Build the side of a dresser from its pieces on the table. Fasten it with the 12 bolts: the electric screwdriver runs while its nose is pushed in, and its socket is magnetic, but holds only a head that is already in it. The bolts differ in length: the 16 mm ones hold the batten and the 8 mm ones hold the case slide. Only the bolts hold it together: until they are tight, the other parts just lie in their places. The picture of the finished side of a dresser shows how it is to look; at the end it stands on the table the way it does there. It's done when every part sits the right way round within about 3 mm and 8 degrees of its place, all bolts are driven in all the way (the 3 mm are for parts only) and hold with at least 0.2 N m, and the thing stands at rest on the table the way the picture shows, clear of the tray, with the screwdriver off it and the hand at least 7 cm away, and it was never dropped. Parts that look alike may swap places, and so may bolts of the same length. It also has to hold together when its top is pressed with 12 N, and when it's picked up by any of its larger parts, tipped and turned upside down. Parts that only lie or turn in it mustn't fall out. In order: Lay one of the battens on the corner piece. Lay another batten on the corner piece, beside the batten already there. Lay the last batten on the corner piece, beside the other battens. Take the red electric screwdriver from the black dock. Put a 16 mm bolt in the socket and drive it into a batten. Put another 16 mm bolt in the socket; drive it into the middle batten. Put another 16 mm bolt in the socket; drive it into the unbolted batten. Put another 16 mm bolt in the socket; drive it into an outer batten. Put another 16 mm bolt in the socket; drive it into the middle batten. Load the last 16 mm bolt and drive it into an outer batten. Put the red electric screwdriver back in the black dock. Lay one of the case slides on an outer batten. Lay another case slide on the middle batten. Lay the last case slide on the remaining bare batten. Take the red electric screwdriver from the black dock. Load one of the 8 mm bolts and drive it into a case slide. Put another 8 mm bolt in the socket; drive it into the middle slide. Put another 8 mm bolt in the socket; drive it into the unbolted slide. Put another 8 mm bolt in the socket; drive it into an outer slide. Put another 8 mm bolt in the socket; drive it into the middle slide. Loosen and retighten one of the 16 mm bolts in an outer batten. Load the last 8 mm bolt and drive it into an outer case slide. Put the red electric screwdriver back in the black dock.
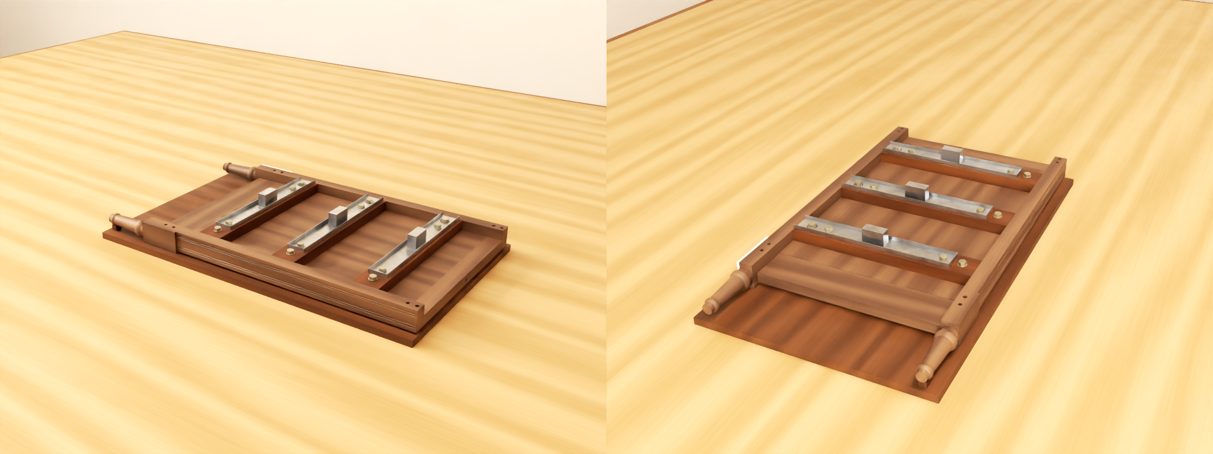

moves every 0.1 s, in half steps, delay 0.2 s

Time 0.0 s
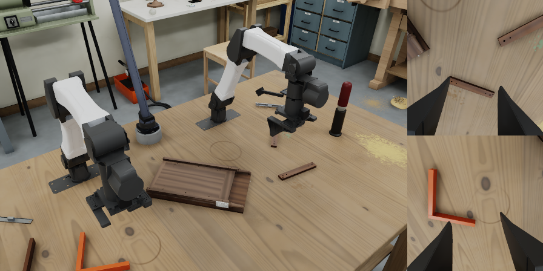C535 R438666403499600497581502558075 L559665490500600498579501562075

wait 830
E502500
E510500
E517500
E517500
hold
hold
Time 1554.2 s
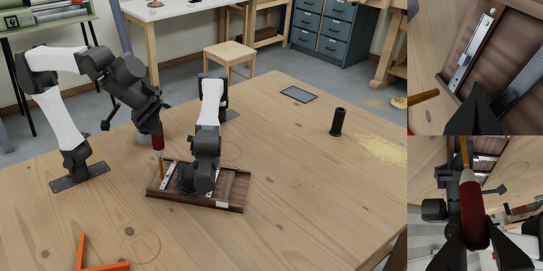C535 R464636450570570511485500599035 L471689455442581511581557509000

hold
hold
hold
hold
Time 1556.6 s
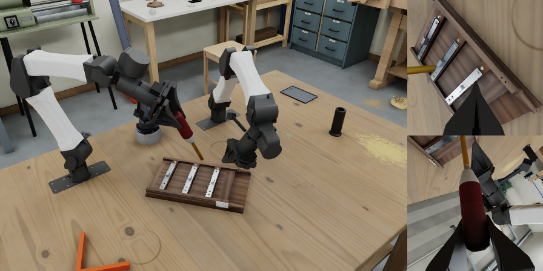C535 R482631456588545487531466589035 L512678470448585496581551527000

R530444515525518460500 L566498592501482496500
R519452510515510470500 L558502592501480496500
L551506591503480494500
R513460501 L555508581503476494500
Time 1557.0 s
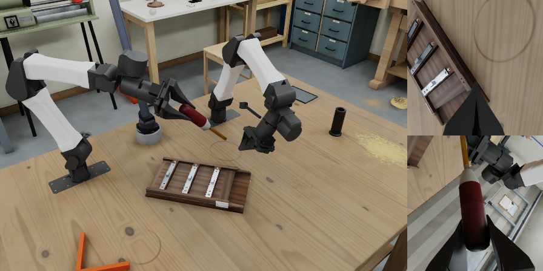C535 R488627460593528478535440571035 L526678485452587491579548538000

L566506567504470493500
L579504554506464491500
L588502550507460490500
L594502549507458490500
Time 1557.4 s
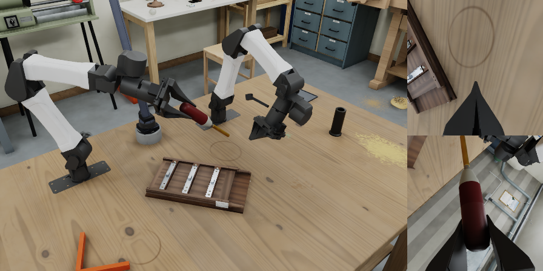C535 R488626460594526477535437569035 L537679501457589484574544551000

L596504551507458490500
L593504557507456490500
L586504561510454490500
L583504569510452490500
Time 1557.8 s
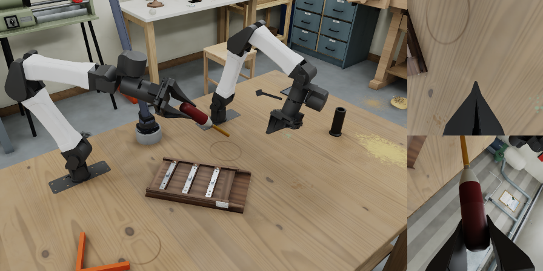C535 R488626460594526477535437569035 L555679510468592478560538571000

L576502577511454491500
L573502585510454493500
L569502589510452493500
L567502598510452493500
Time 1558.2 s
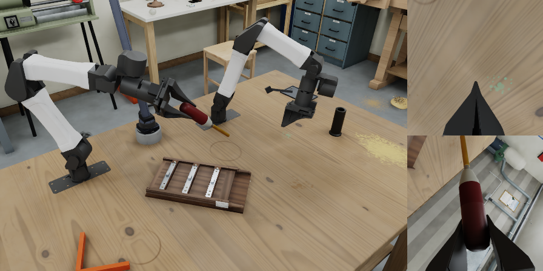C535 R488626460594526477535437569035 L571680523481595475537530588000

L564500604513452493500
L557498611511452494500
L548498617511452494500
L537498622511450494500
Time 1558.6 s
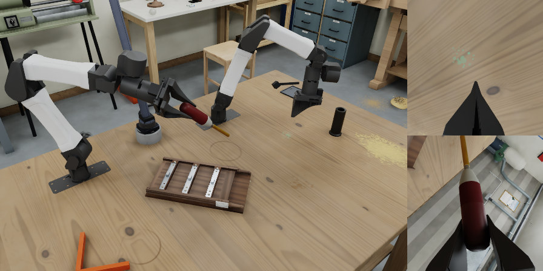C535 R488626460594526477535437569035 L584681541492597477509523597000

L526498625513450496500
L520500623513454498500
L522500618511456500500
L524500616510460498500
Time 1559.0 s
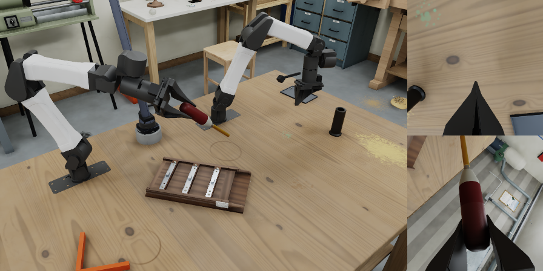C535 R488626460594526477535437569035 L591680564502599484478516596000

L527500616508462500500
L526500611510464501500
L520500606509468503500
L516502607509468503500
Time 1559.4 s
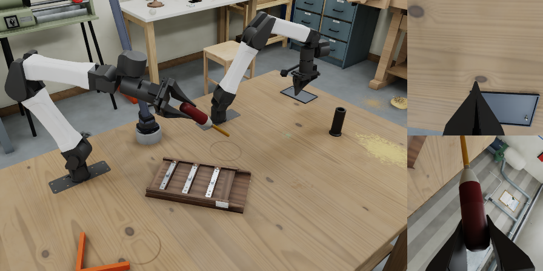C535 R488626460594526477535437569035 L596681587506599491453511588000

L510506613509468503500
L503514612507468504500
L496524605504470504500
L490530585503476506500
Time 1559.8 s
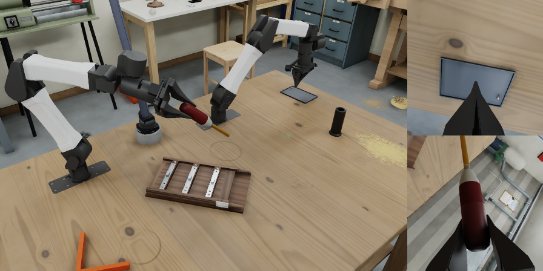C535 R488626460594526477535437569035 L600682607505600498436505576000

L488532564501482504500
L491528541500490506500
L493522521
L497514509
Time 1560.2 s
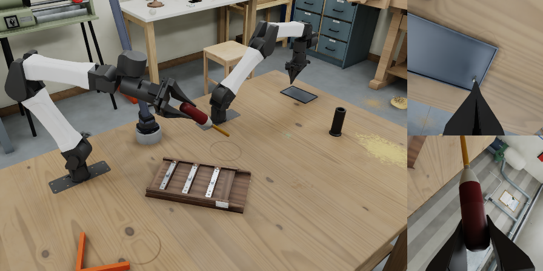C535 R488626460594526477535437569035 L599687624503600501424501565000

L499506501
hold
hold
hold
